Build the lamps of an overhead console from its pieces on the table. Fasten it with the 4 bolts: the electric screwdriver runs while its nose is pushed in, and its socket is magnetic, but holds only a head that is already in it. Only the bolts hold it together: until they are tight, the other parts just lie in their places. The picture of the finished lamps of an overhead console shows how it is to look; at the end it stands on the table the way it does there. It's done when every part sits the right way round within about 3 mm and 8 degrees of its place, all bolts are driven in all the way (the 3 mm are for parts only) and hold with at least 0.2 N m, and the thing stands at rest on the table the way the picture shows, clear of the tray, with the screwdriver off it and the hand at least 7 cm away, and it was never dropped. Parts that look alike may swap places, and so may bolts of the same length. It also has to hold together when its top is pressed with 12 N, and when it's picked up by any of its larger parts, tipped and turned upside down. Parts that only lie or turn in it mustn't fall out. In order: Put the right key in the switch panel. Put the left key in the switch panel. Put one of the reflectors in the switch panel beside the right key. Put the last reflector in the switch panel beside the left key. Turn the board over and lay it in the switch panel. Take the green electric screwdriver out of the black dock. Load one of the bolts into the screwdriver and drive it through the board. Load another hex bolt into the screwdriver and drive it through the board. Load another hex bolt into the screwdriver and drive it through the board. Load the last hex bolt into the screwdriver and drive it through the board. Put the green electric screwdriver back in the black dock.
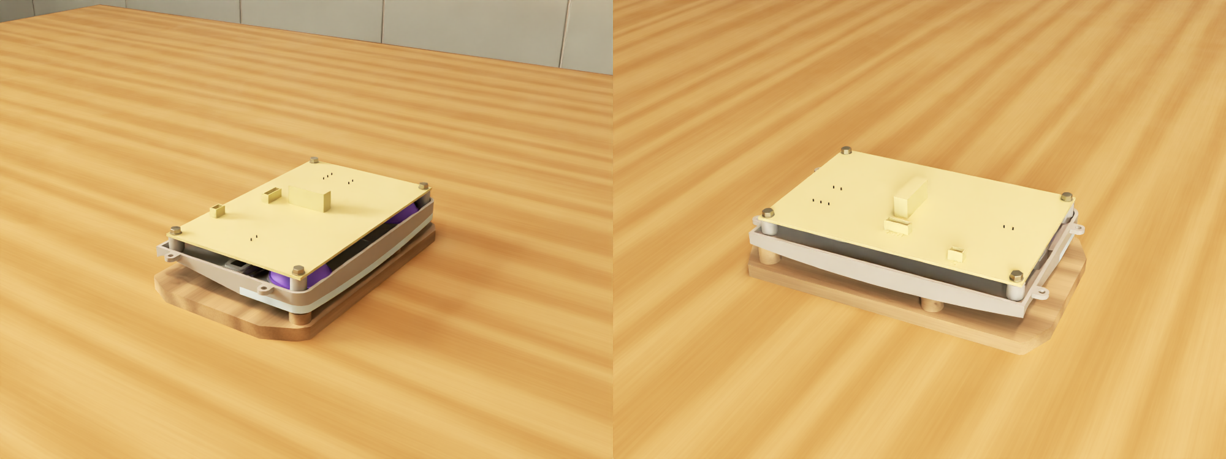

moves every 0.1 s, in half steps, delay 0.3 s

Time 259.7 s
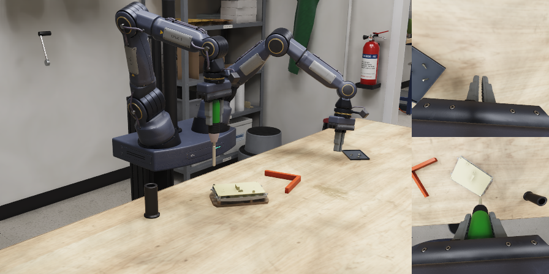C516 R506595631500600500432500426035e440517668 L625643711489598483427480434006e568543738

L547500540513480494500
L530500527509486495500
L514500514505492498500
hold
L499498502
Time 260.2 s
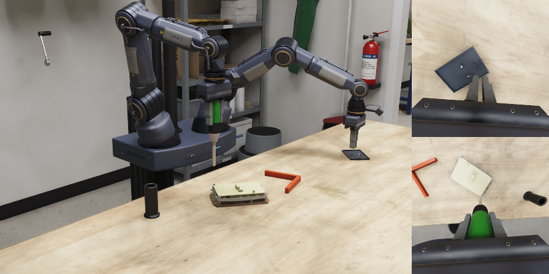C516 R506595631500600500432500426035e440517668 L643644725498600498447497416008e573552736

hold
hold
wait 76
L500506500
L502514501
L502526501
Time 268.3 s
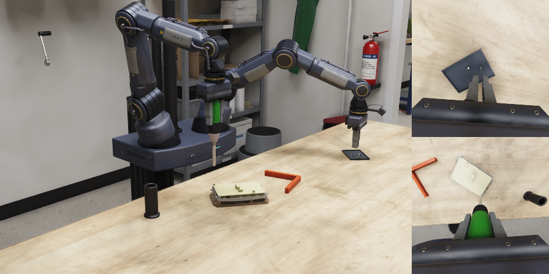C516 R506595631500600500432500426035e440517668 L645644727499600500450500414008e574554736

L503534499
L501532498
L500526500
L497516501
L497512501
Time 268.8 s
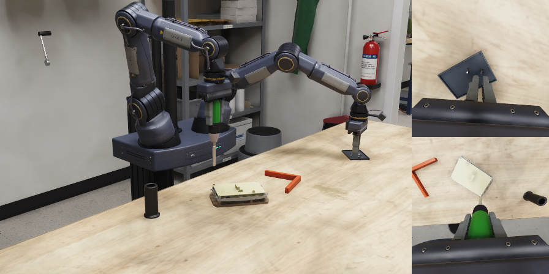C516 R506595631500600500432500426035e440517668 L646650727499600500450500414008e576557735

L497506501
L499506502
hold
hold
hold
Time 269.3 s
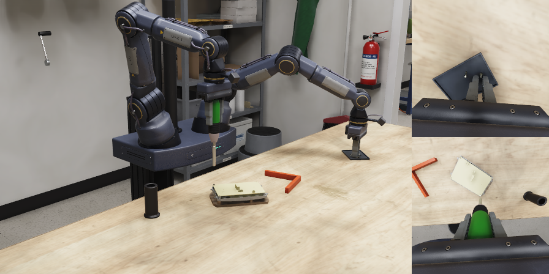C516 R506595631500600500432500426035e440517668 L646654727499600500450500414008e577559735

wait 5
L497500501
L497500501498500499497
hold
hold
L497500501500500500509
L497500501500500500497
hold
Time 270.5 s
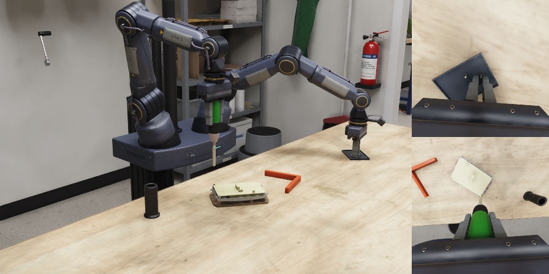C516 R506595631500600500432500426035e440517668 L646655727499600500450499414008e577559735

hold
L497500501500500500509
L499500502500500500509
L497500501500500500497
hold
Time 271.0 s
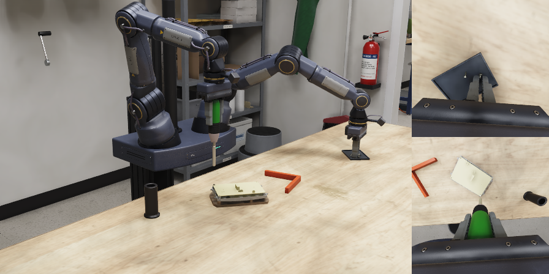C516 R506595631500600500432500426035e440517668 L646655727499600500449499414006e577559735

L499500502500500500497
hold
hold
hold
L499500502500500500509
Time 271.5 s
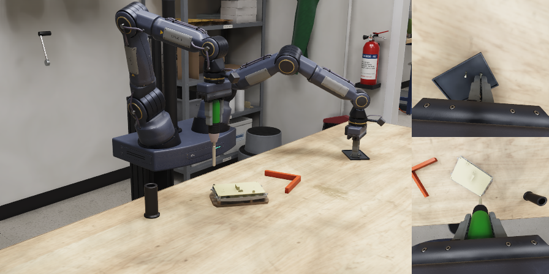C516 R506595631500600500432500426035e440517668 L646655727500600500450500414001e577559735

hold
L499500502500500500509
hold
hold
hold
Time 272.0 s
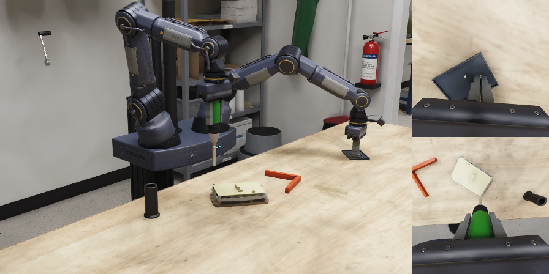C516 R506595631500600500432500426035e440517668 L646655727499600500450499414002e577559735

L499498502
L499492502
L499480502
L491462494496504500500
L480446486490510503500
L459452469481522505500
L439468452470534510500
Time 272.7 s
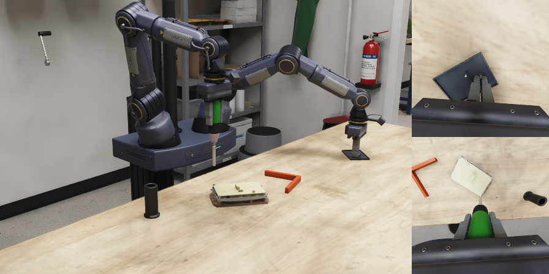C516 R506595631500600500432500426035e440517668 L646653727499600500450500414003e576558735

L426486443465540512500
L425492440463540513500
L424492442461540512500
L420492440459542512500
L420490440459542512500
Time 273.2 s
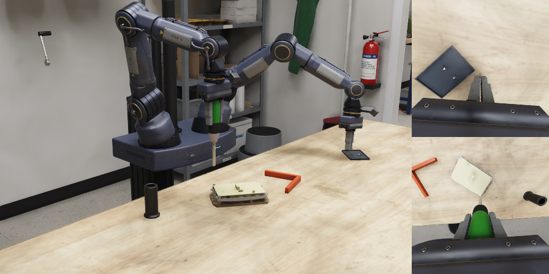C516 R506595631500600500432500426035e440517668 L634644718492598482433481429003e572547741

L420492440458540509500
L422492441456538508500
L420490440455538506500
R504496506 L422490441454534503500
R512496509 L420488442452532502500
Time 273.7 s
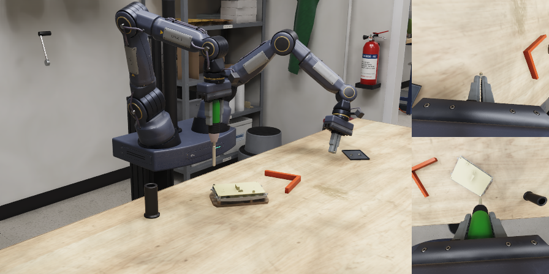C516 R506595631500600500432500426035e440517668 L615643702471585456417455468003e574544750

R528494516 L421488443451530500500
R542490523 L423486444449526497500e520526508
R560490533 L425488444448524496500
R574488540 L424488446446522496500
R582488543 L426488447444520495500
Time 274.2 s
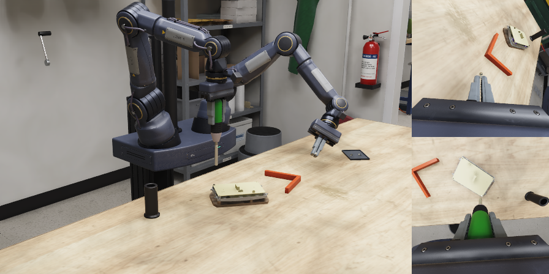C516 R509595632500600500432500426035e441517667 L595640687453561436415450515003e578547755

R586486545 L426488447444518495500
R587486547 L424488448445518493500
R586488545499500497500 L425486451447516494500
R582488543 L429486452450514495500
R582488543 L431490451457512496500
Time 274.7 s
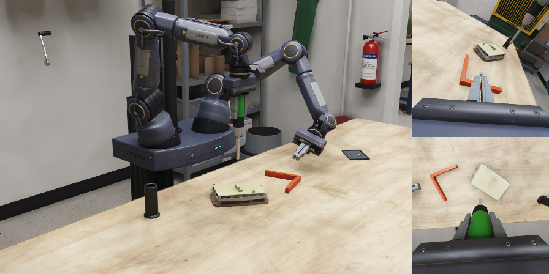C516 R528592642499600500432500426035e454519665 L576637672441529424419469551003e585557757

R571492537 L442494456471510497500
R558496532 L451494461484506498500
R535504520 L465496469492502499500
R515512510 L475498477
R503510503 L485500488
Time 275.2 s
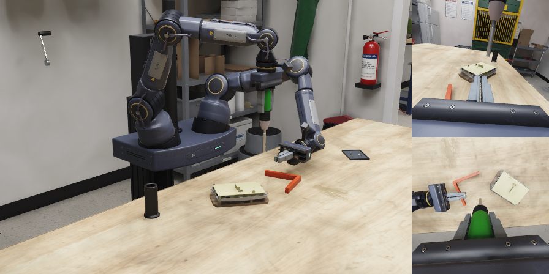C516 R549590653500600500432500426035e472524666 L559635659433501426426496567003e589572751

hold
hold
R497496501
hold
hold
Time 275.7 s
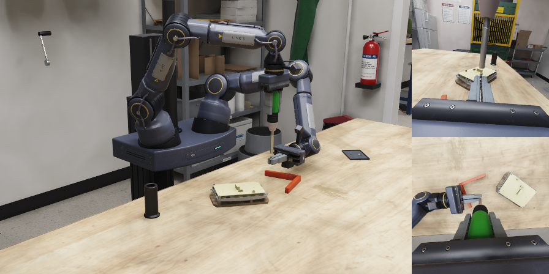C516 R555592655500600500432500426035e477525666 L553635654432499426426499568003e589575748

hold
hold
L498498499
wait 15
R497502501
R497508501
R497512501
R497510501
R497510501
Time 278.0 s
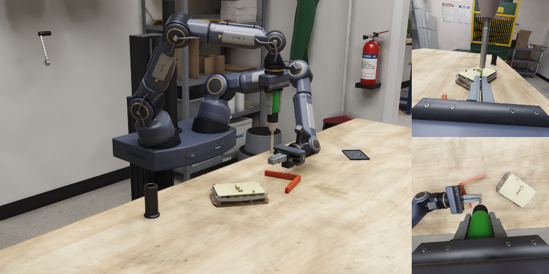C516 R555593655500600500432500426035e477525666 L553635654432499426426499568003e589575748

R497510501
R498510499 L497496501498500499509
R498506499
R498504499
hold
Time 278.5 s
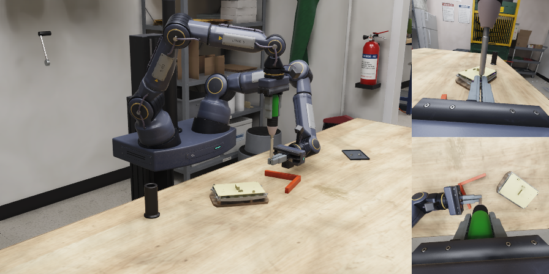C516 R555596655500600500432500426035e477526666 L553635654433499426426499567003e589575748

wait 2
R497498501
R497492501
R496490499
R494494498
R494498498
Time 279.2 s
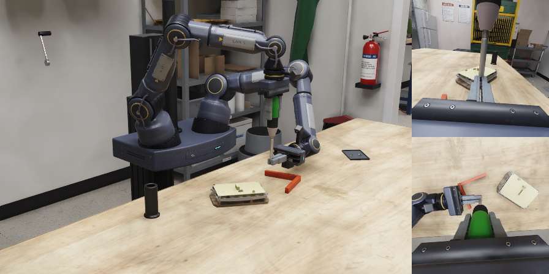C516 R555597655500600500432500426035e477526666 L553635654433500426426500567003e589575748

R497500501
R497500501
hold
hold
hold
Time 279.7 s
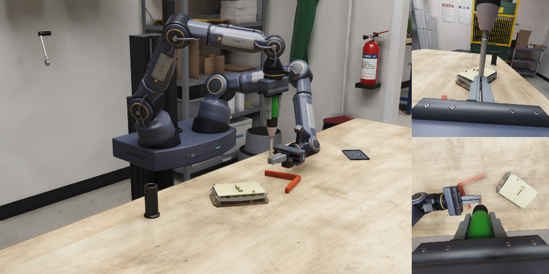C516 R554596655500600500432500426035e477526666 L553634654433499426426500567003e589575748

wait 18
L499498502500500500504
hold
hold
hold
R498498499
R498500499
R497504501
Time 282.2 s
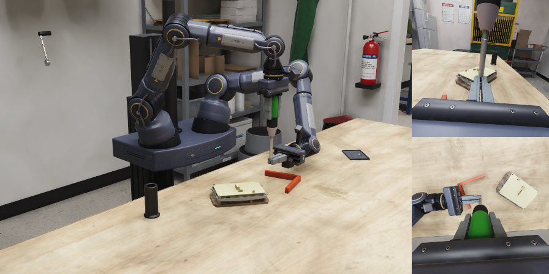C516 R554596655501600500432500426035e476526666 L553635654432499426426500568003e589575748

R497508501
R497510501
R497510501
hold
hold
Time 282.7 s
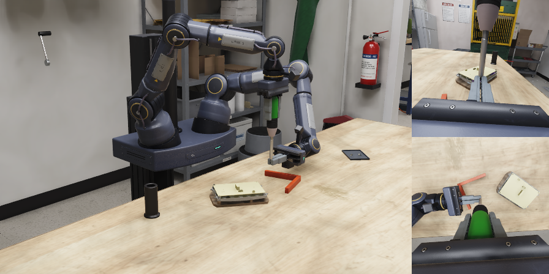C516 R554597655501600500432500426035e477526666 L554635654433500426426499567002e589575748

L498492499
hold
hold
hold
hold
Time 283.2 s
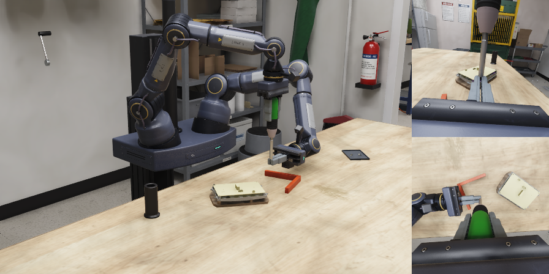C516 R554598655500600500433500426035e477526666 L553635654432500426426500568003e589575748

R497504501
hold
hold
L497496501
L497496501
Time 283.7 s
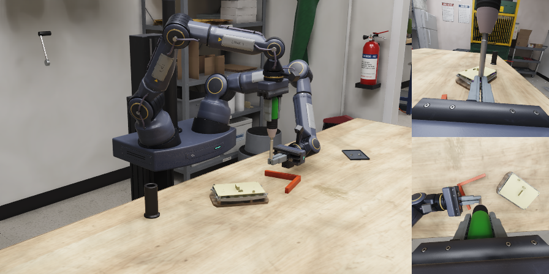C516 R554598655501600500433500426035e477526666 L553635654432500426426500568003e589575748

R497506501
R497504501
hold
hold
hold
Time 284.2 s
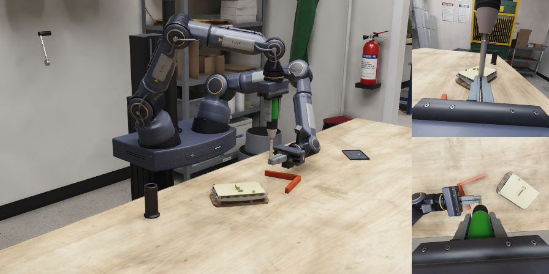C516 R554598655500600500433500426035e477526666 L553635654432500426426500568003e589575748

hold
hold
hold
hold
R497506501
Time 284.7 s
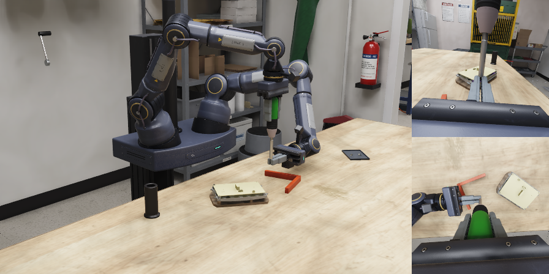C516 R554598655500600500433500426035e477526666 L553635654432500426426500568003e589575748

R497504501
hold
hold
hold
hold
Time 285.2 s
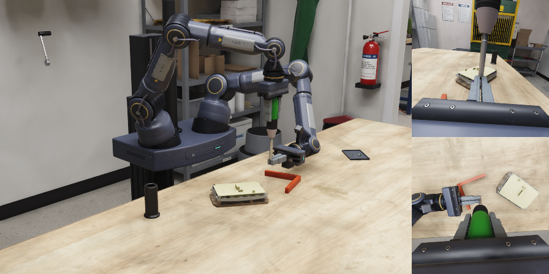C516 R554598655500600499433500426035e477526666 L553635654433500426426500567003e589575748

hold
hold
hold
hold
hold
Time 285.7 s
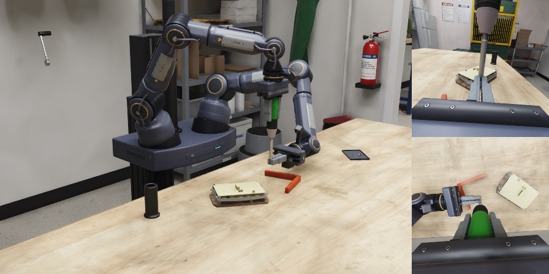C516 R554598655501600499433500426035e477526666 L553635654432500426426500568003e589575748

hold
hold
hold
hold
hold
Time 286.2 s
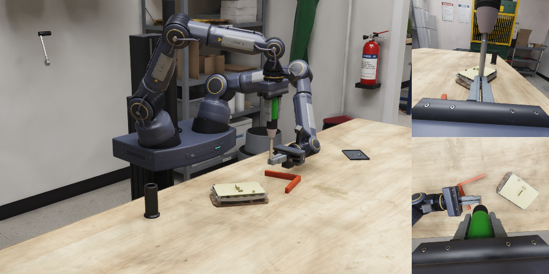C516 R554598655501600500433500426036e477526666 L553635654432500426426500568003e589575748

hold
hold
R497502501
R497496501
R497492501 L497496501500500500514
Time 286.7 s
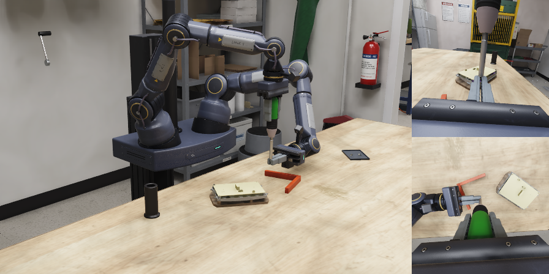C516 R554598655500600500433500426035e477526666 L553635654432500426426500568003e589575748

L499496502500500500511
hold
hold
hold
hold
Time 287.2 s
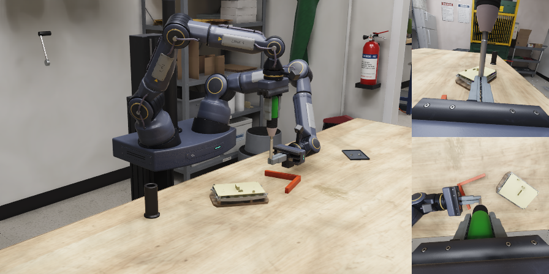C516 R554597655500600500432500426035e477526666 L553635654432500426426500568002e588574748

R497494501 L497498501
R497486501
R496478494
R491476473
R486484447
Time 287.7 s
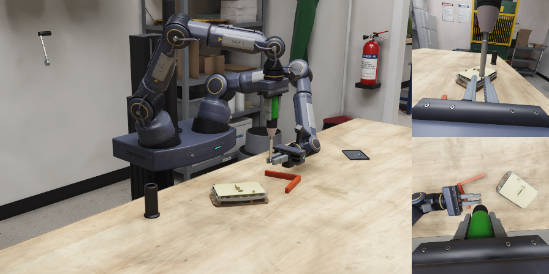C516 R554597655500600500432500426035e477526666 L553634654432500426426500568014e589574748

R480494421
R476502404 L496500499
R474504397 L492500493503500499500
R476506404 L483498483504502495497
R475506406 L471498469508504490507
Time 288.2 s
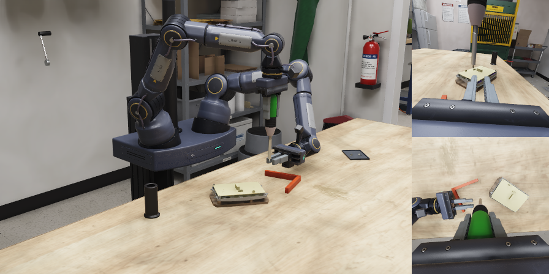C516 R551594642500600500432500426035e475527663 L553634654432500426426500568014e589574748

R479512423 L459498456514504486490
R484522442 L447500443518504481500
R492530467 L442498434519506480497
R495528485 L437498430521506478500
R497518497 L442500436521506480497
